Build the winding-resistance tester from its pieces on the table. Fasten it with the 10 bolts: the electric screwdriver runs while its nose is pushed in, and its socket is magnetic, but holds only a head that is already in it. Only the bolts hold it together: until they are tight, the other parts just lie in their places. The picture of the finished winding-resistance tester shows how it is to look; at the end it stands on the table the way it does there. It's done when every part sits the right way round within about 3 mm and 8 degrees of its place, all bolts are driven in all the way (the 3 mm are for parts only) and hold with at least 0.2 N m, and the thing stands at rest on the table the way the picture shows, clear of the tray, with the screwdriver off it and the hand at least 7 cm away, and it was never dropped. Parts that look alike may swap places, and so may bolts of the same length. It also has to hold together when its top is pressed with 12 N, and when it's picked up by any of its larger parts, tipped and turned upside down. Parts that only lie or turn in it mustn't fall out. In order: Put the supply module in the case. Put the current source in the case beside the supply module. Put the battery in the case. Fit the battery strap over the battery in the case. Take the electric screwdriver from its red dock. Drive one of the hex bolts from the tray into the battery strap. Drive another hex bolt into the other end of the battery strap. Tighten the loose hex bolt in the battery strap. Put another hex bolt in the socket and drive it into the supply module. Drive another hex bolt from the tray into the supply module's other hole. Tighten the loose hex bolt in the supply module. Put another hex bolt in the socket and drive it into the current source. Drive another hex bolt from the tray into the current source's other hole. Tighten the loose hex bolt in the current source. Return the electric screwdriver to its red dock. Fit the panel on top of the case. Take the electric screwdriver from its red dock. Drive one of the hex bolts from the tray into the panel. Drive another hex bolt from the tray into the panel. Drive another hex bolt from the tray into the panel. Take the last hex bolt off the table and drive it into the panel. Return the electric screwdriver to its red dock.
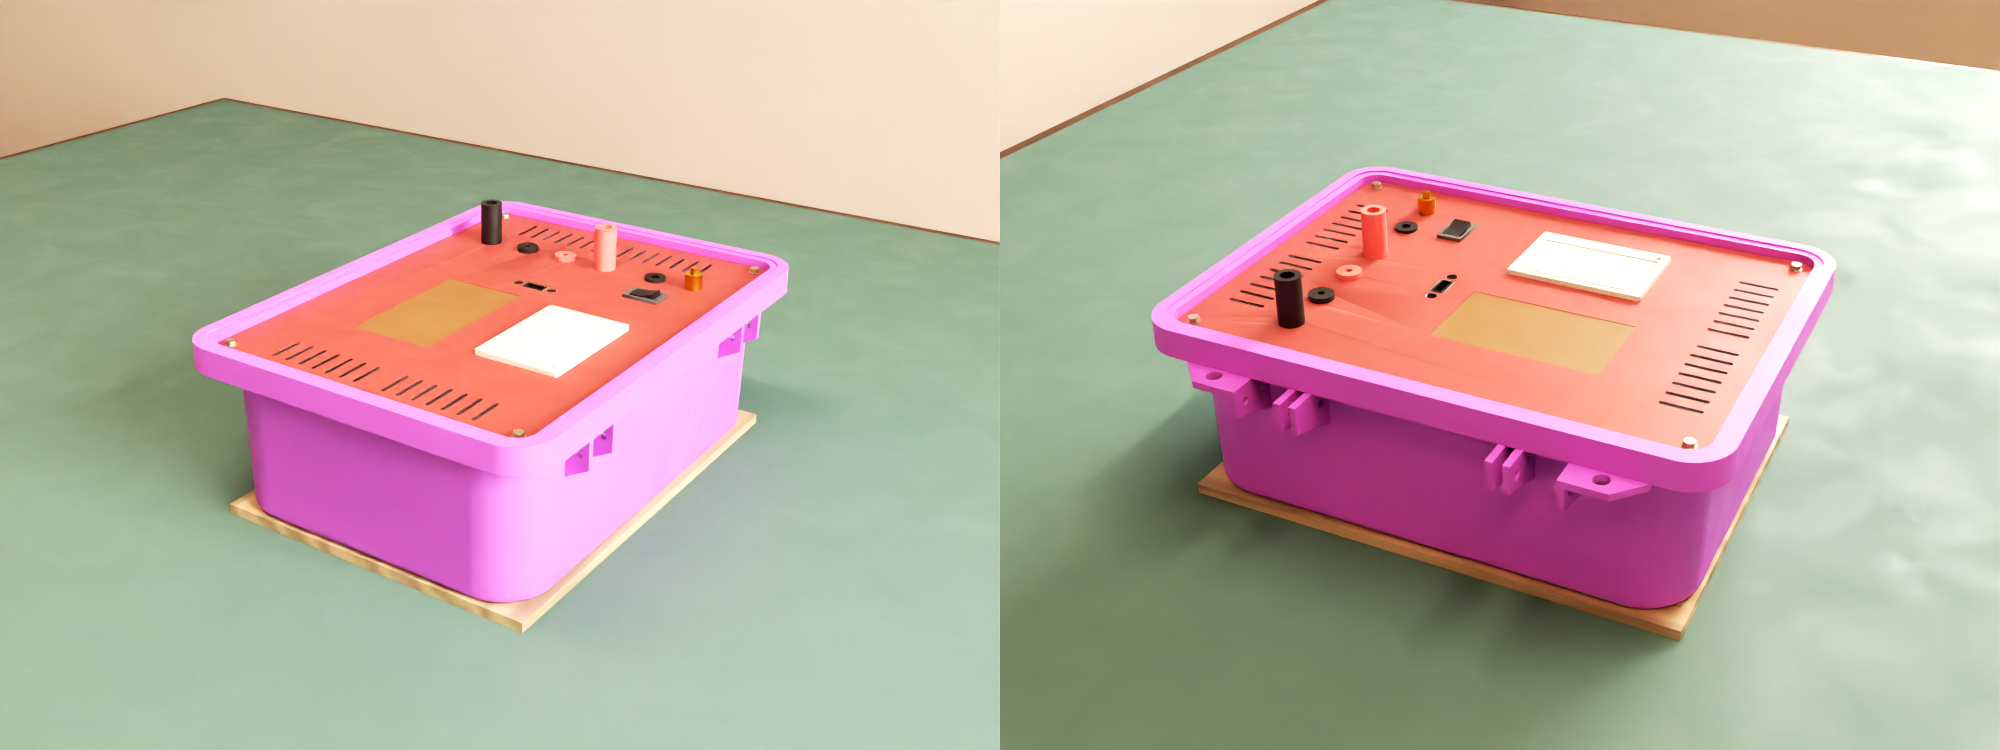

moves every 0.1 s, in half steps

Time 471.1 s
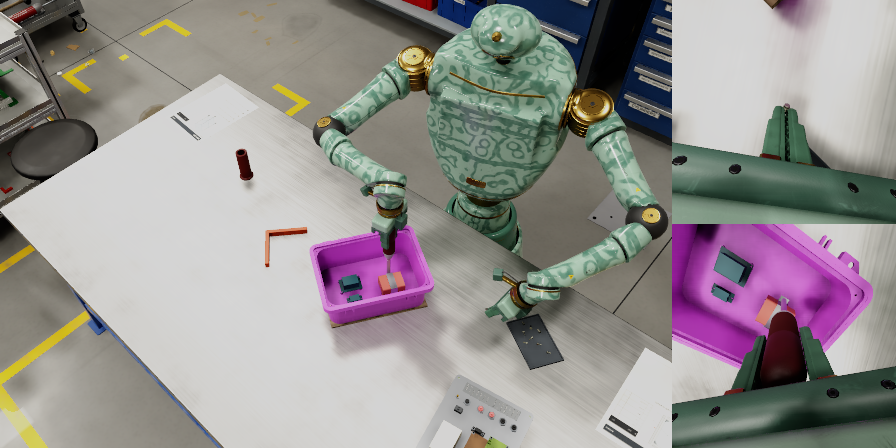C550 R514834515499600500554501584035e476787575 L577862476451584524564516575002e666794492

L417486572549476539500e487546515
R501504501 L430488562543480533500
L443490550534484526500
L460494536524490519500
L477496522515496510500
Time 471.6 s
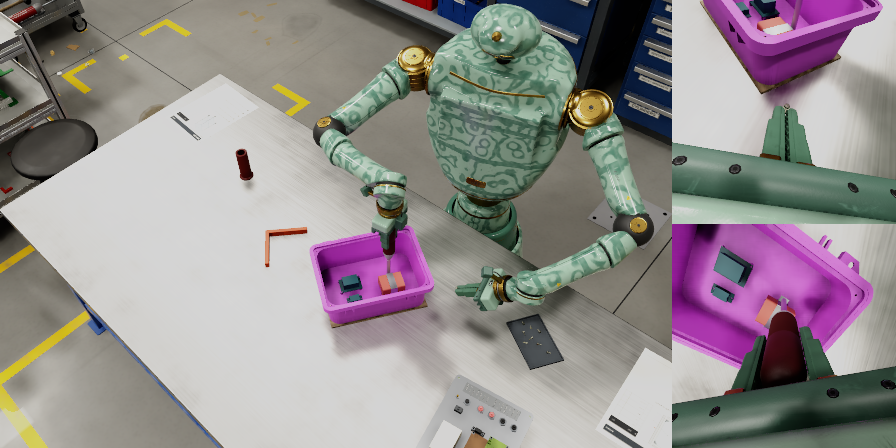C550 R514834515499600500554501584035e476787575 L560860491428558538548503588002e663805496

L491498508507498504500
hold
hold
hold
hold
